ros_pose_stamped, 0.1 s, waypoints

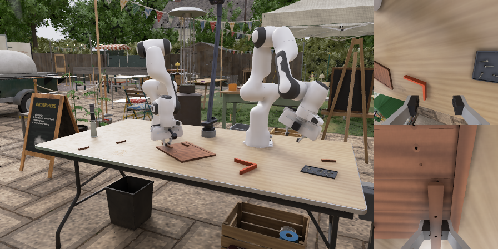R 408 -99 37, 1 1 -100, 85 -53 0, 15. L 356 596 152, 0 -38 -92, 25 90 -37, 50. Camera 1811 738 511, -87 -44 -21, -45 89 0
right_pose: {position: {x: 0.4076, y: -0.0986, z: 0.0366}, orientation: {x: -0.875, y: -0.484, z: -0.007, w: 0.004}}
right_gripper: {position: 0.0145}
left_pose: {position: {x: 0.3563, y: 0.5964, z: 0.1522}, orientation: {x: 0.121, y: 0.973, z: -0.194, w: 0.027}}
left_gripper: {position: 0.0504}

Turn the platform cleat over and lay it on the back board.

right_pose: {position: {x: 0.4076, y: -0.0984, z: 0.0367}, orientation: {x: -0.875, y: -0.484, z: -0.007, w: 0.004}}
right_gripper: {position: 0.0000}
left_pose: {position: {x: 0.2991, y: 0.6756, z: 0.1293}, orientation: {x: 0.009, y: 0.994, z: -0.110, w: 0.004}}
